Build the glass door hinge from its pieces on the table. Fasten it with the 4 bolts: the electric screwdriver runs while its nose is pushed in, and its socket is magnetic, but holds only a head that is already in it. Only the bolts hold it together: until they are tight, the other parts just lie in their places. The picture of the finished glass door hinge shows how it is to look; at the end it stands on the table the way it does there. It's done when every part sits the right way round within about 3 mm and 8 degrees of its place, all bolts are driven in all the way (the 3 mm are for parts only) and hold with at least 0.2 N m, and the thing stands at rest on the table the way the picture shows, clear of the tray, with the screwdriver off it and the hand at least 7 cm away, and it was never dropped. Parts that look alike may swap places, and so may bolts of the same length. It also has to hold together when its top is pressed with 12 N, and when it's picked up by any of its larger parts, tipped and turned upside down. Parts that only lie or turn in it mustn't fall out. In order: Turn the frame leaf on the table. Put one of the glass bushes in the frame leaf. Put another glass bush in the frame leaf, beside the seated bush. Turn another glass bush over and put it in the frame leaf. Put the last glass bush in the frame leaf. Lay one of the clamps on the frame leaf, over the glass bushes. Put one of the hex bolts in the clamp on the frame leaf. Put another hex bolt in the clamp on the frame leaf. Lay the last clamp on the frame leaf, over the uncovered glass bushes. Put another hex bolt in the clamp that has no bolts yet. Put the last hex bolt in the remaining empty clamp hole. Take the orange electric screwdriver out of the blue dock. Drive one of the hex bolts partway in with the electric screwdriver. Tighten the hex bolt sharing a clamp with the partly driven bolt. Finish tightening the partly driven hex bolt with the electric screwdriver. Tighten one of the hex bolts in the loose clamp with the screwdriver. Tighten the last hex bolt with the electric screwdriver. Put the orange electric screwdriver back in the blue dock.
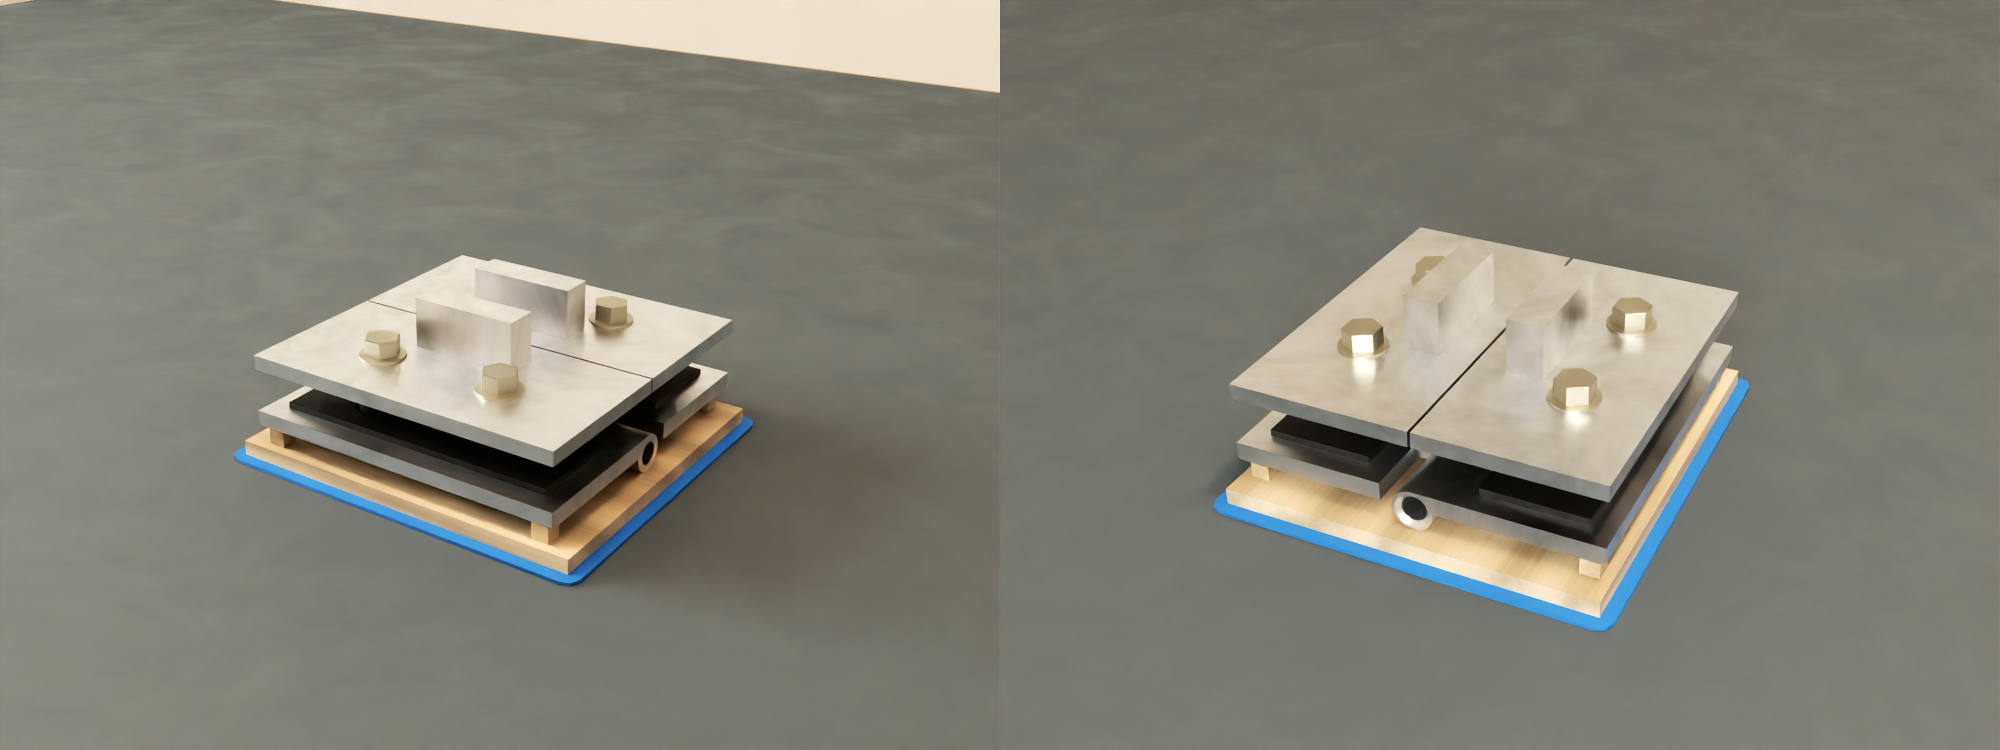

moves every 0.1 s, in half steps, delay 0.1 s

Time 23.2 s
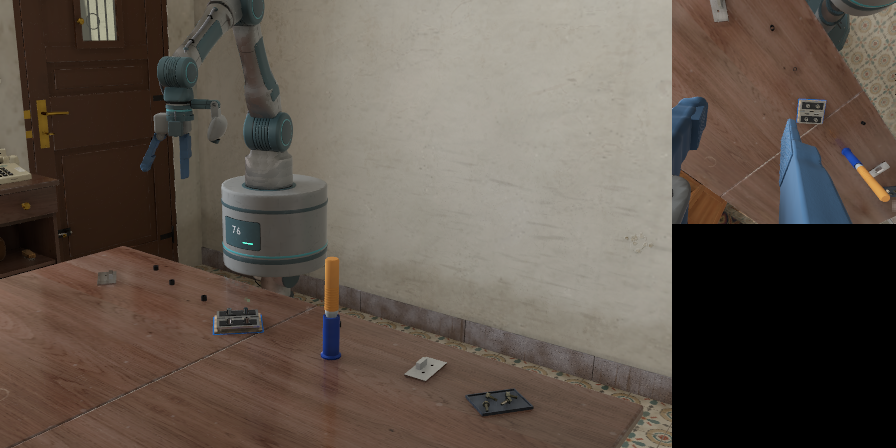C516 R405597694500600500600500492053e434490774

R549552490500486498500
R559562487498480498500
R568566486498476496500
R570566487500476496500
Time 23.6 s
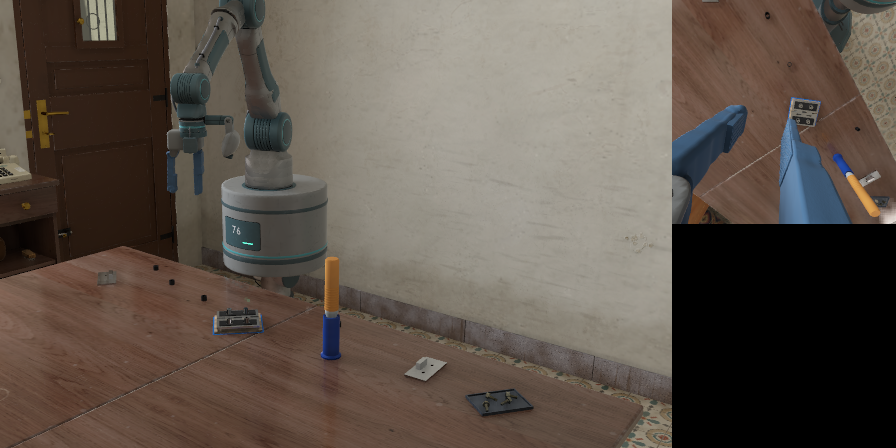C516 R414607691501600500600499502046e435492769

R567566486500476496500
R564566485498476496500
R559566487499474496500
R558568487499476496500
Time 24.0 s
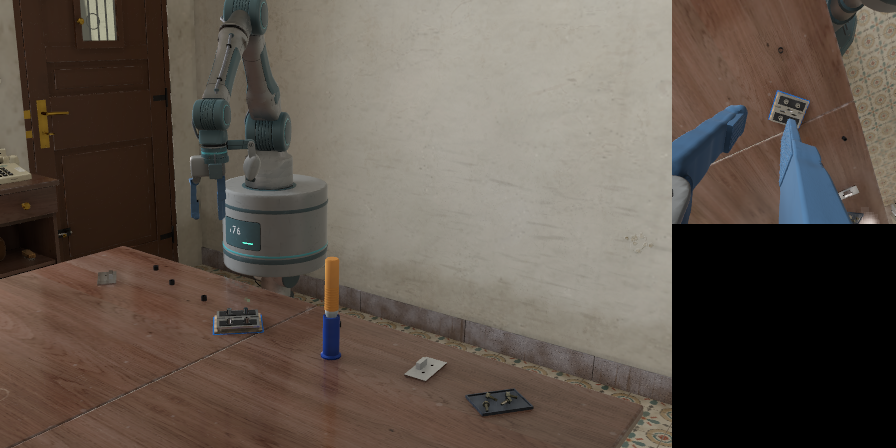C516 R430624687503600501597496522046e440498757

R557568486499478496500
R555562485499480496500
R546554489501484498500
R533538492499488497500
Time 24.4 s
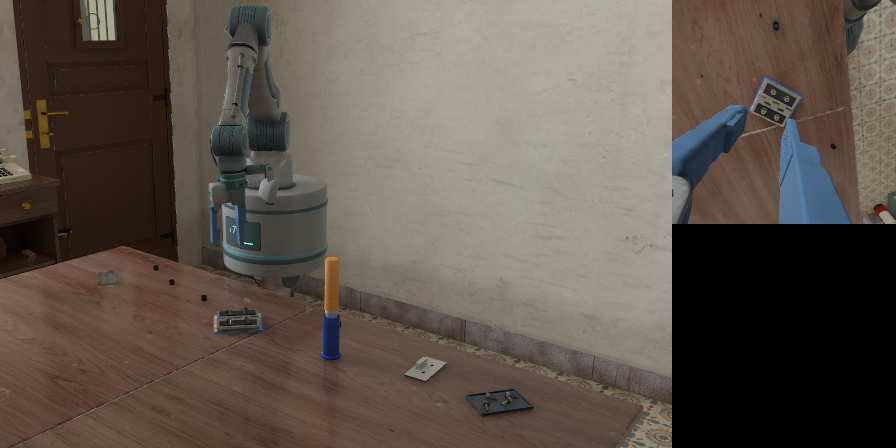C516 R442638683505600503593494537046e444506747

R524522495
R512506499498498499500
R504500502
hold
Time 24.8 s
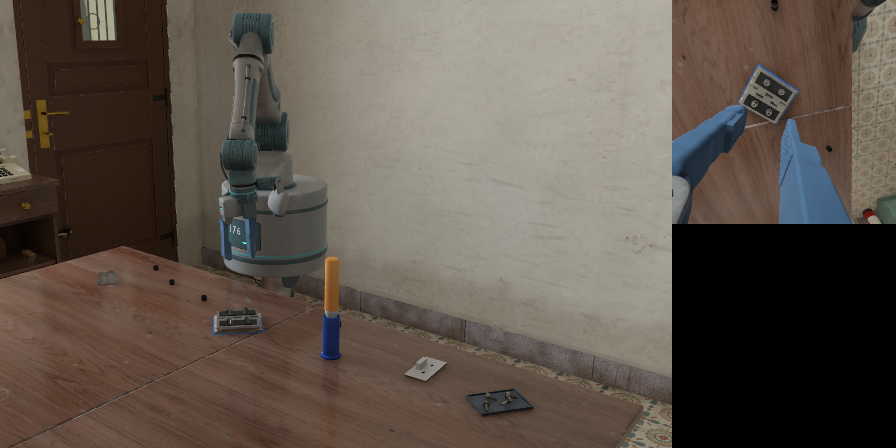C516 R446643682506600503591494541046e445508744

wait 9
R499500502
R499508502e499514497
R499522502e499530497
R500538504e499544497
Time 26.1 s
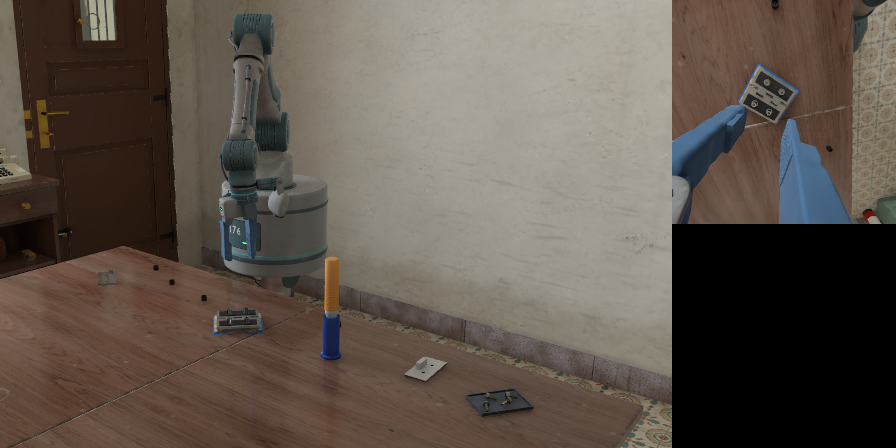C516 R446645682506600502591494541046e445510744

R500548504e499554497
R500556504e499562497
R499560502e500570500
R499562502e498574504
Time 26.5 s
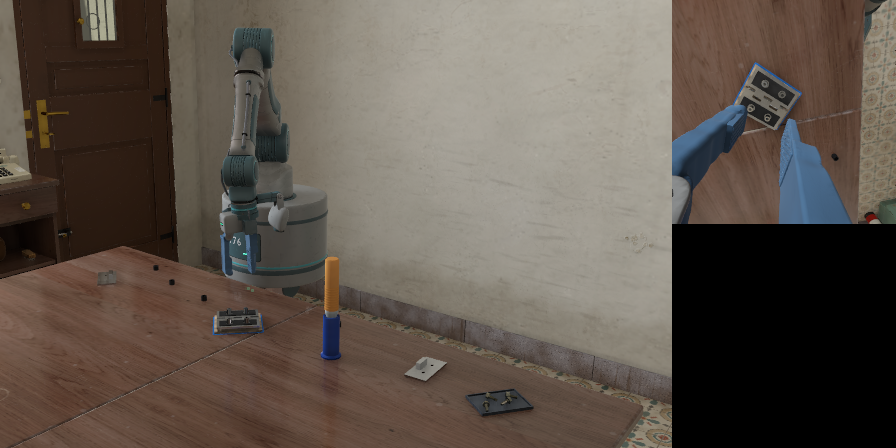C516 R446655682506600503591494541046e445519744

R499560502e498576508
R499552502e500572513
R499542502e500564515
R501528503e501552518
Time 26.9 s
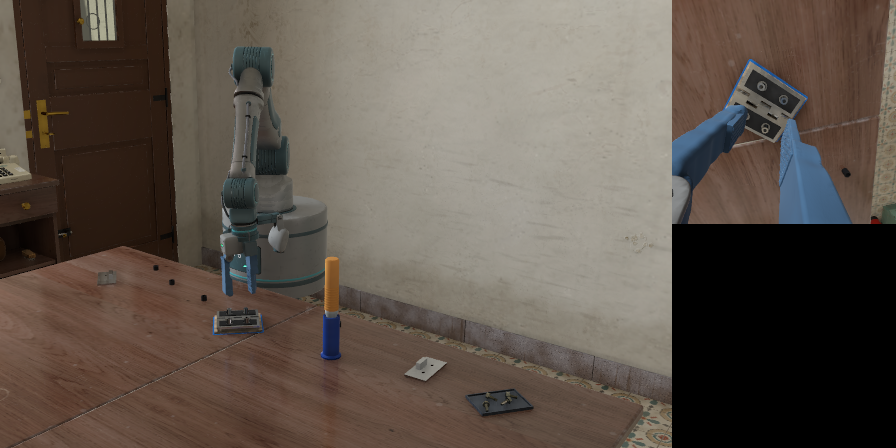C516 R446668682506600503591494541046e445530742

R500514504e501536518
hold
hold
hold
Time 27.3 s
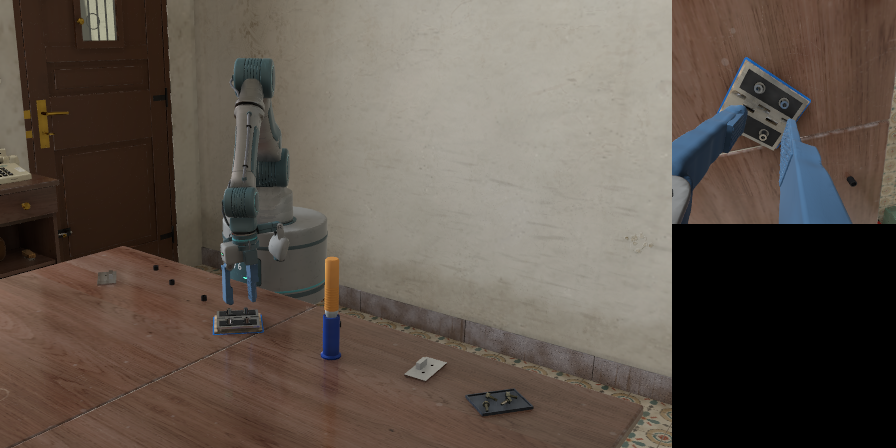C516 R446672682506600502591494541046e445536744

hold
hold
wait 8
R499500502
R497510501
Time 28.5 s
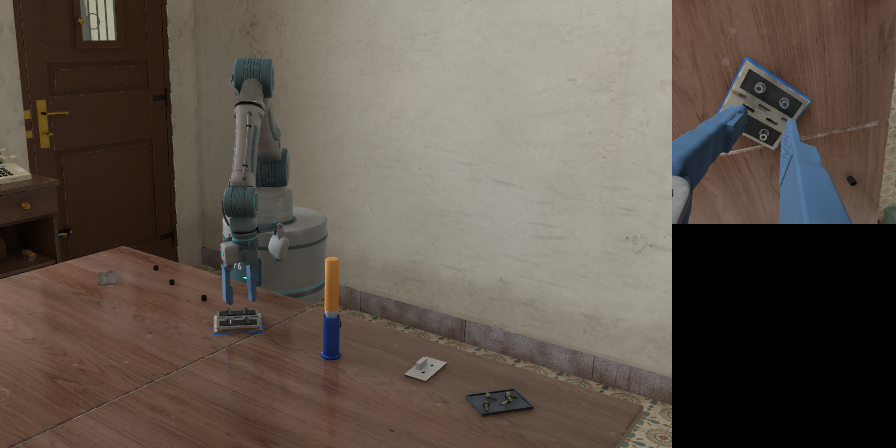C516 R446672682506600502591494541046e445536744

R494520499
R493528497503498499500
R495530497
R496524500500500500500
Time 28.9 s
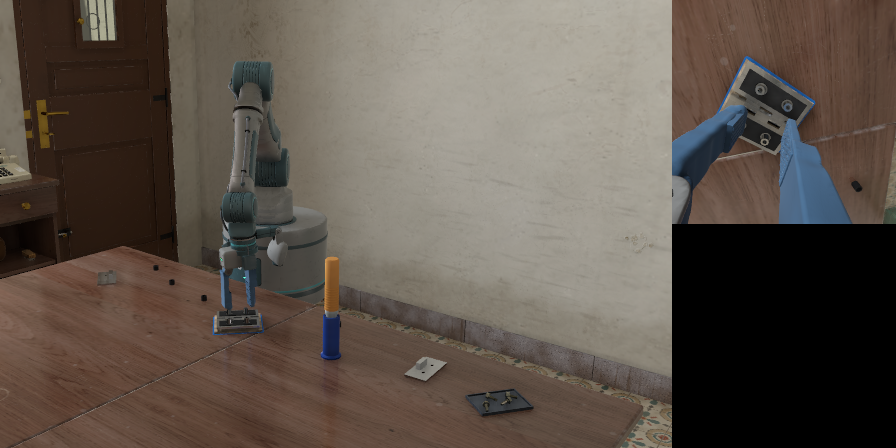C516 R446676681506600503591493542046e444539741

R496516503
R498512504
R499510502
hold
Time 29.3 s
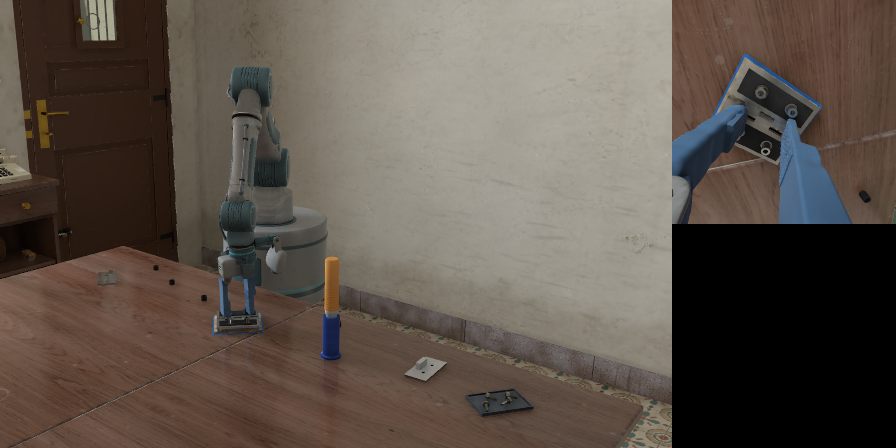C516 R445681681506600503591493542046e444542739

hold
hold
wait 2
R501500503
R501500503501492498500
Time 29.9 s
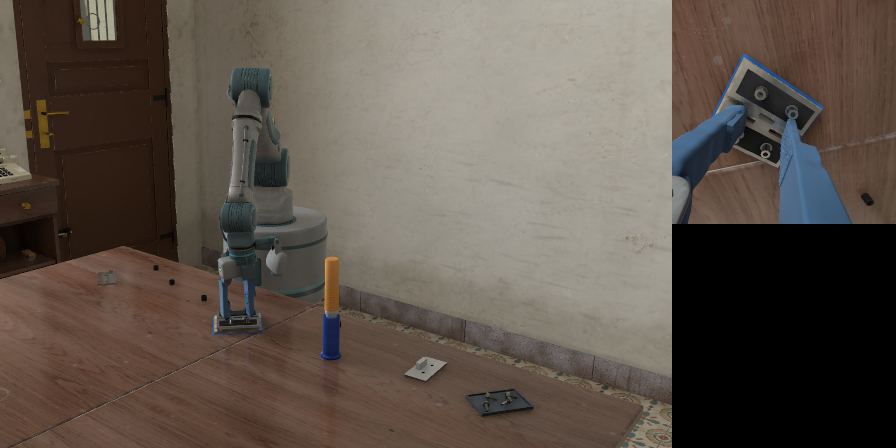C516 R445682681506600503591493541046e444543738

R500498504501486498500
R499498502500484500500
R501498503500482500500
R501498503498478499500
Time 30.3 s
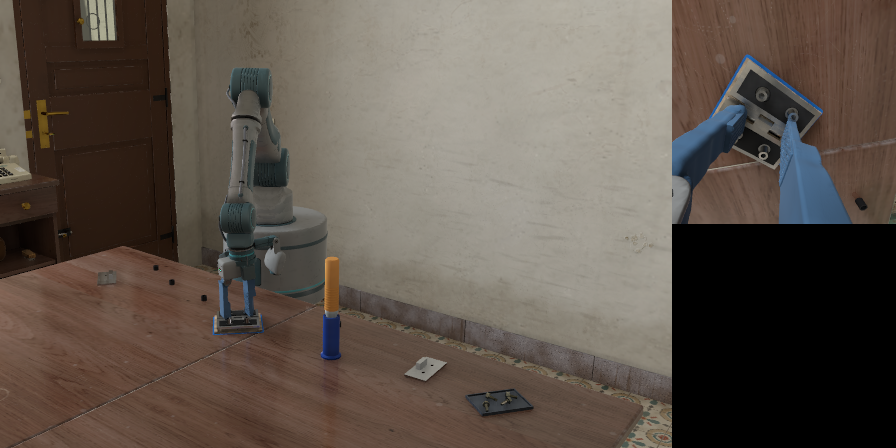C516 R444682682506600504588493547047e444543738

R500498504498470499500
R500498504500466500500
R498500506500462500500
R497498505500460500500
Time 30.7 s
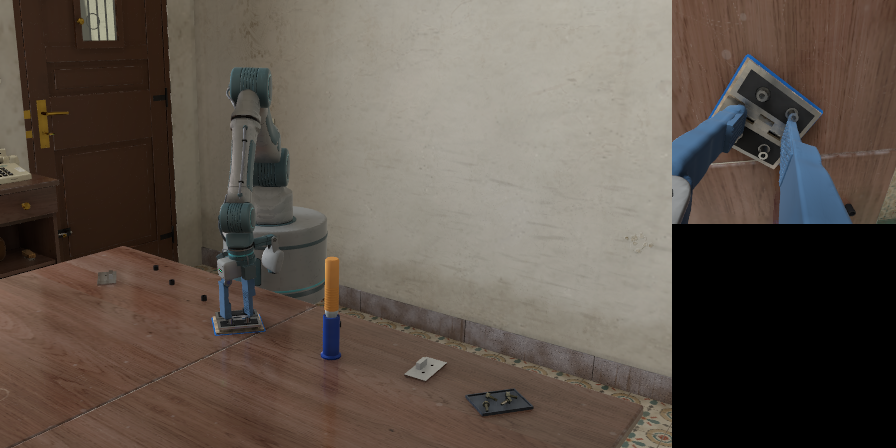C516 R444682683506600504582493556047e444542738

R496498505500460500500
R496498505500460500500
R497498503500460500500
R497498503500460503500
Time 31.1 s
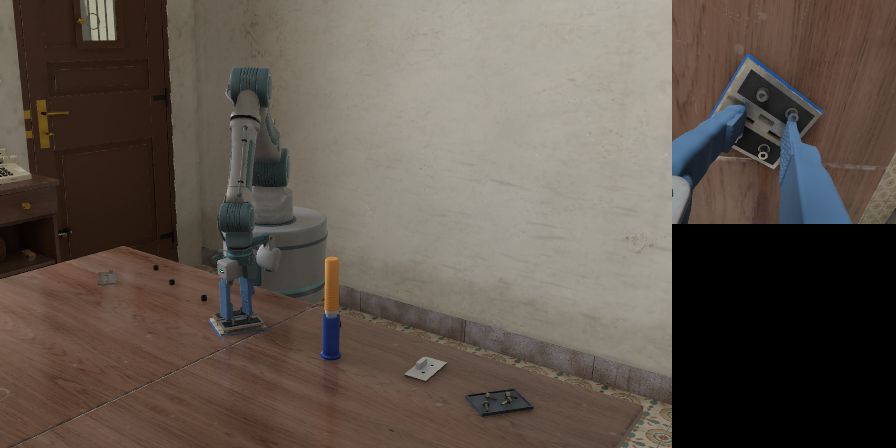C516 R443682683505600505569493572047e443542738

R497498503500460503500
R497498503500460500500
R497498502500460500500
R497498502500460500500
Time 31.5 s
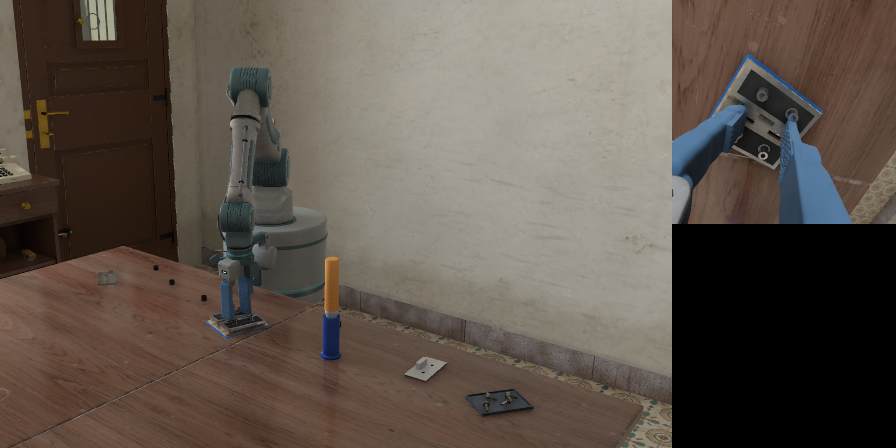C516 R442682684504600506555493583047e443542738

R497498502500460500500
R497498502500460500500
R496498502499460503500
R498498501499468503500
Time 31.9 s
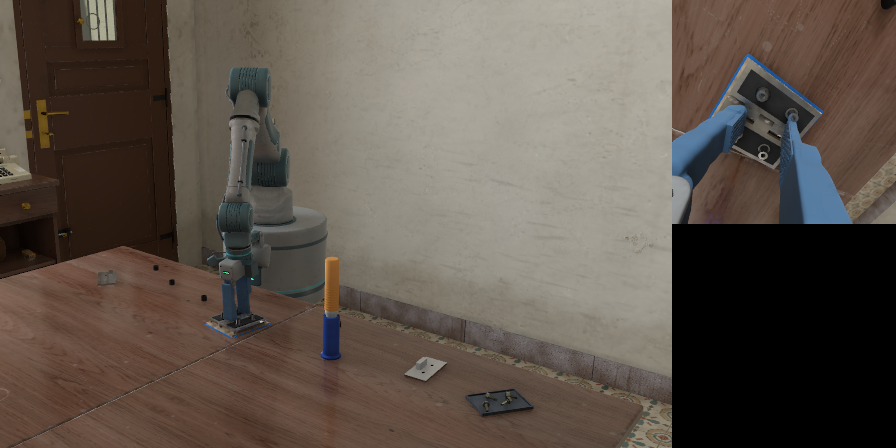C516 R442682685503600507541493591047e443542738

hold
hold
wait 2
R502498499500488500500
R506498498500498500500
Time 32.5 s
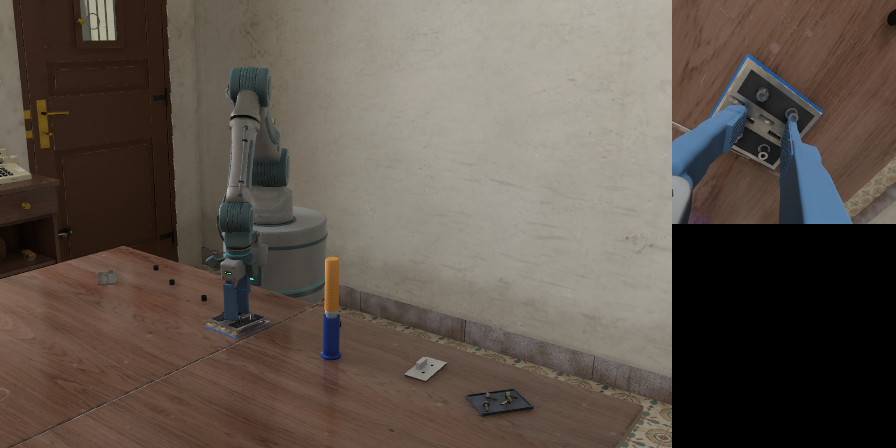C516 R441682685502600507534493594047e443542738

R508496497500510500500
R506488500500510500500
R503476501
R503460501
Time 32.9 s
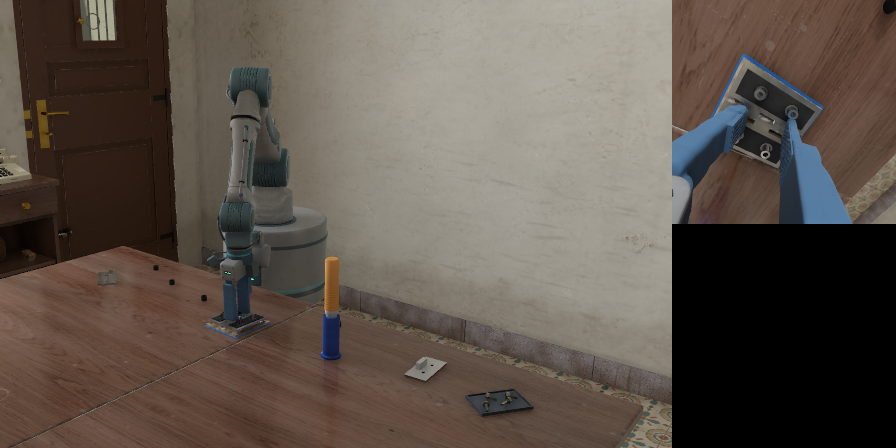C516 R442682684502600507541493591046e443542739

R501452502
R499456503
R498462501
R499476503
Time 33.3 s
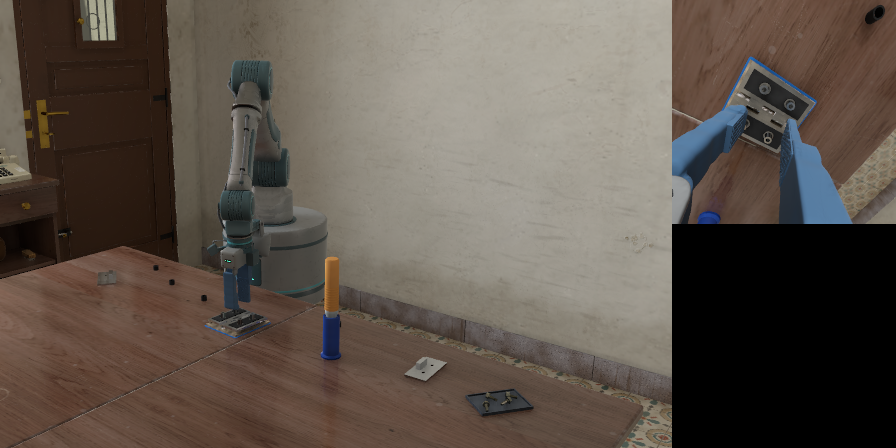C516 R442672684502600507540493591046e444537744

hold
hold
hold
hold
hold
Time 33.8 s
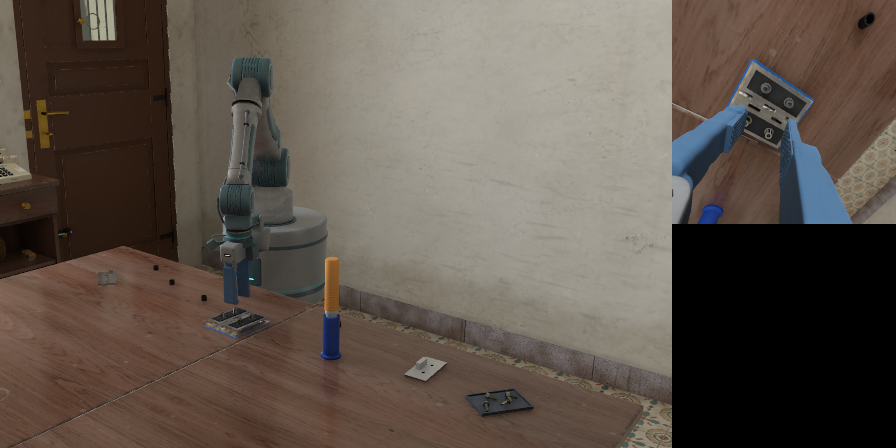C516 R442671684502600507540493591046e444536744

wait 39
R494498507500502500475
R481500517498506501500
R462498532498510501500
R443496548496516502500
R428494557496522502500
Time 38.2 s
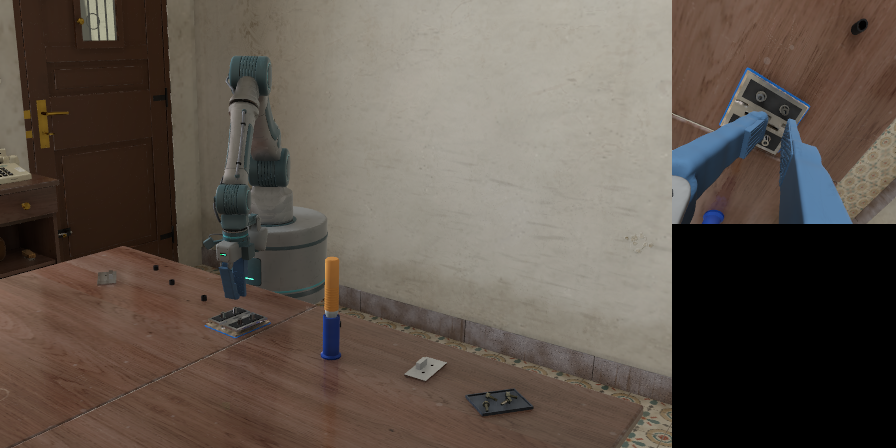C516 R438671687502600506543494590023e442535746

R421492560496528502500
R417492560496530505500
R417498560496528505500
R426514555498526504500
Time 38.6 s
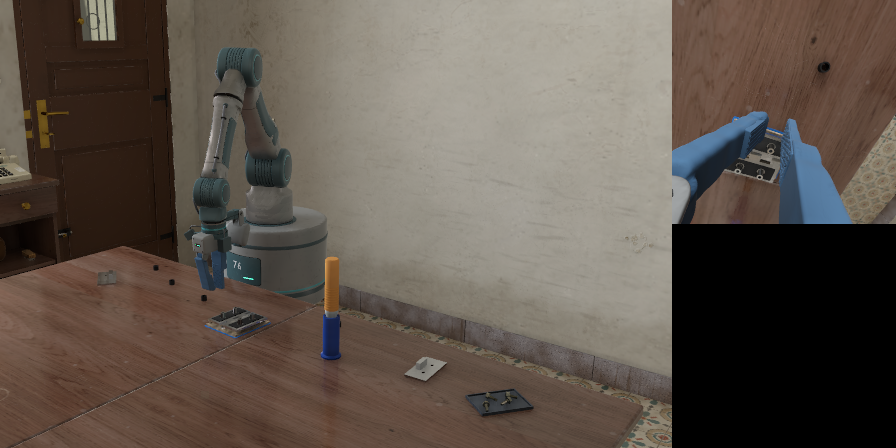C516 R421670699502600503560497580021e433530754

R442540543498524504500
R460552528498518504500
R483546514
R496528504
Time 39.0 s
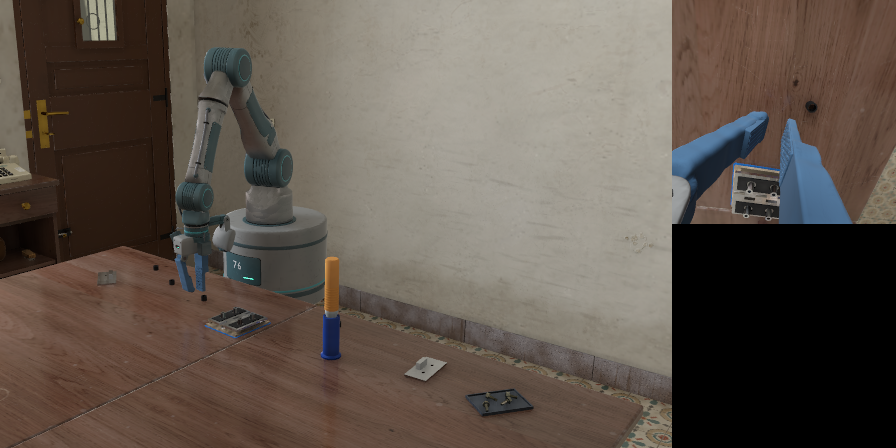C516 R409677708500600501573500569021e425531754

hold
hold
hold
hold
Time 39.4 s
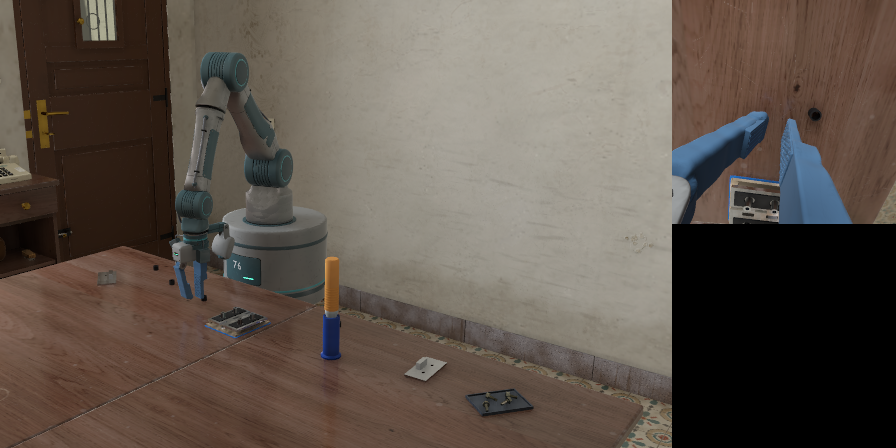C516 R408681709499600500573500568021e424533752

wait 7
R502498507501500499500
R505498515505500494500
R508498527512500487500
R512498536516500480500
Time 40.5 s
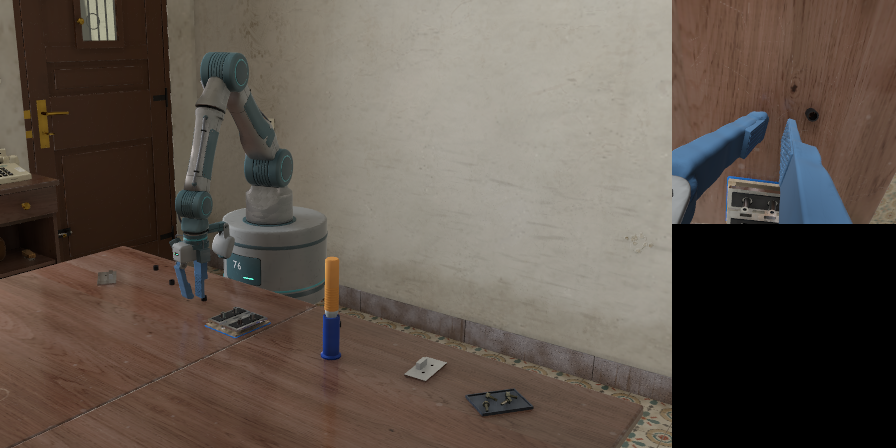C516 R408681710501600502573498568021e424533752

R516498545519500477500
R514500546519500477500
R511506538516500483500
R509514522510500490500
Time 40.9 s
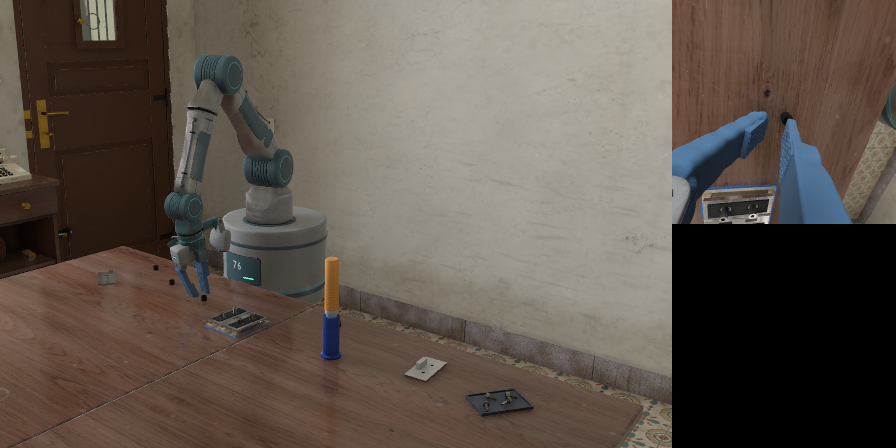C516 R411681718516597516571478567021e419536751

R507518513
R506516508
R504512507
R503506503
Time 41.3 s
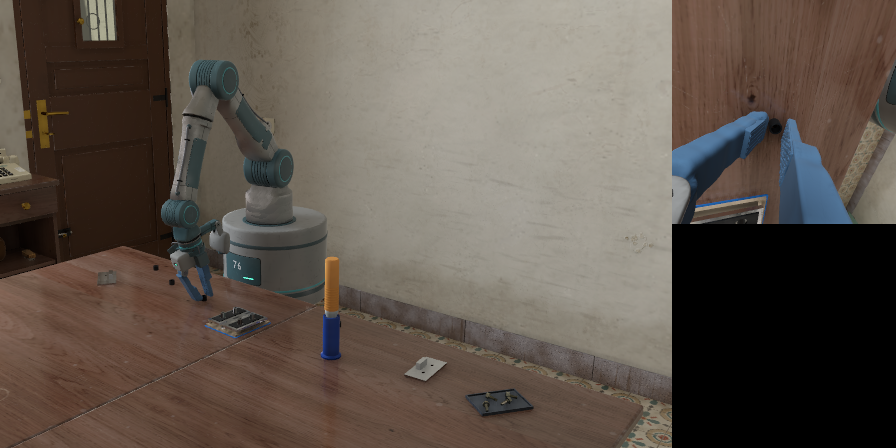C516 R413685722521596520570471565021e417539749

R501504501
hold
hold
R501496501500500500479
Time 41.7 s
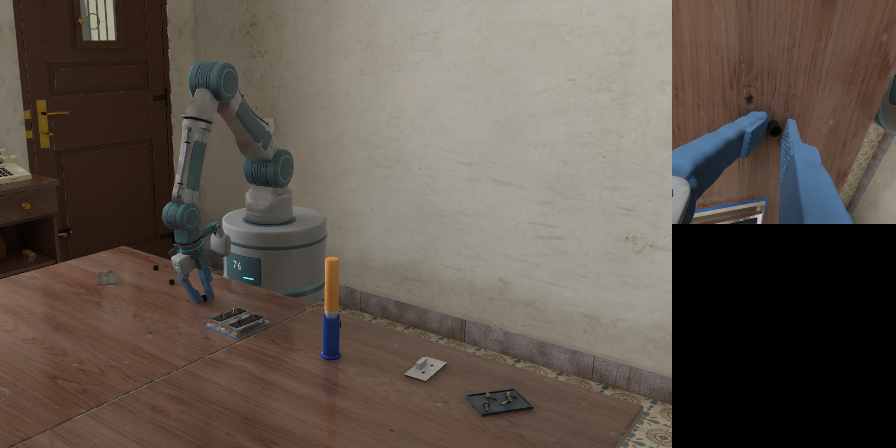C516 R413687722520596520570472566021e417540748

hold
hold
hold
hold
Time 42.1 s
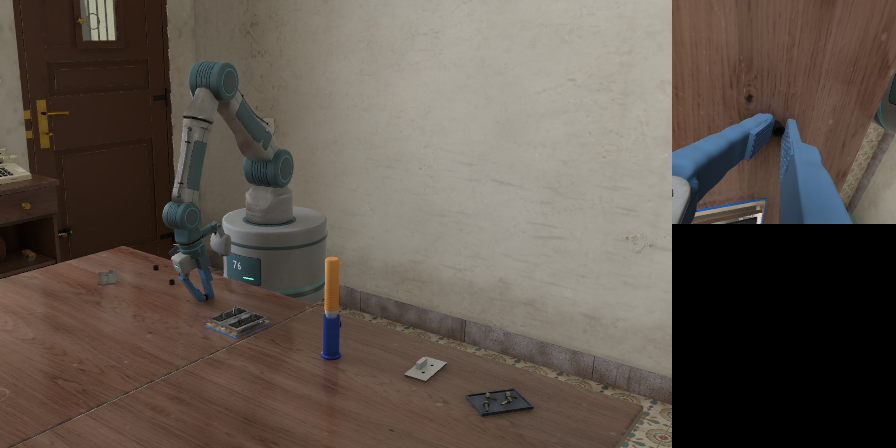C516 R413686722520596520570472566014e417539748

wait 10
R500496503
R500482503
R500466500
R509448484499498501500
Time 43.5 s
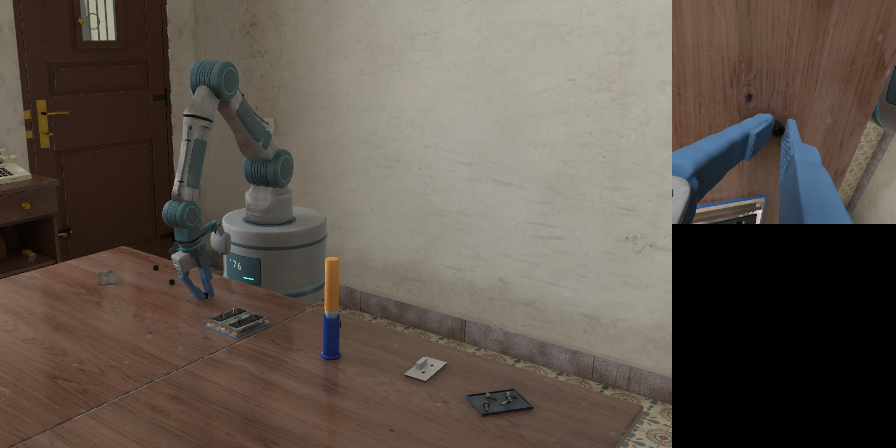C516 R413684722520596520570472565014e418539749

R522442468496498504500
R533444445494498506500
R542454430493496507500
R549464423493496507500
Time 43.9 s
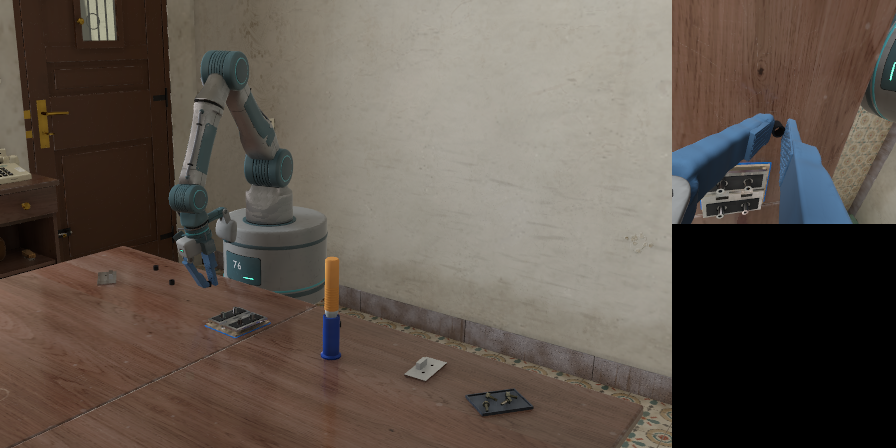C516 R419672711516597517570477568014e427532753

R554470422492498506500
R555476422492498506500
R554480421490496507500
R553486417490496507500
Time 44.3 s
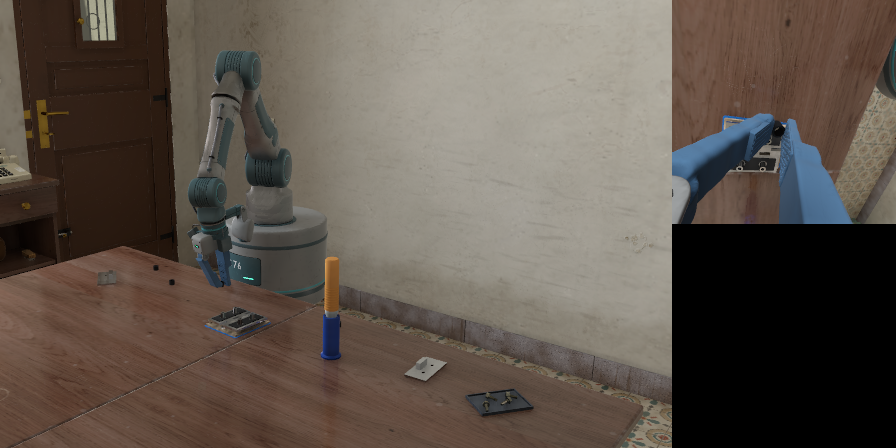C516 R430667696511599513569484570014e434532750

R553492414490496507500
R551504418491498505500
R547512425491498505500
R533526450
